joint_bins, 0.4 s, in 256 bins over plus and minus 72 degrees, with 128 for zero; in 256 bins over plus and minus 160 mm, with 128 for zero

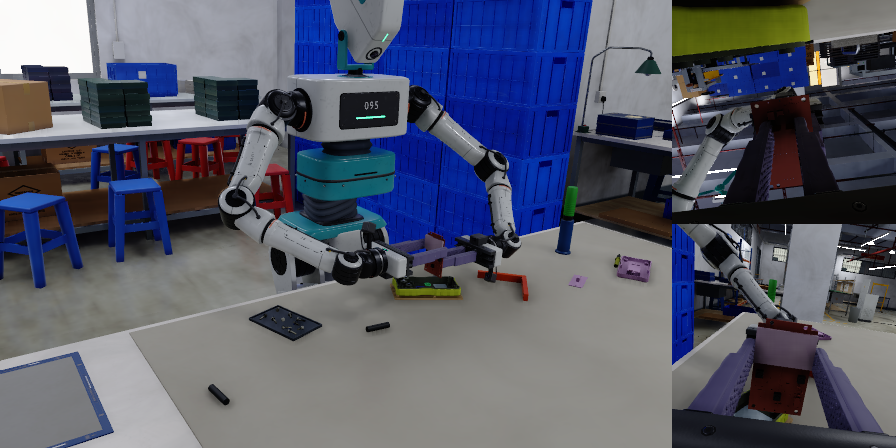R joints 35 40 -62 81 -26 55 -112, 437 -13 909, 0 100 0, 100 0 0, 61. L joints 45 38 -84 71 -6 58 -128, 436 13 870, -1 -100 1, 100 -1 -1, 23. Torso joints 388. Base. Camera 1413 -984 1401, -78 54 -31, 56 83 3

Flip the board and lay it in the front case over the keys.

128 128 128 128 128 128 128 155 128 128 128 128 128 128 128 40 128 128 128 128
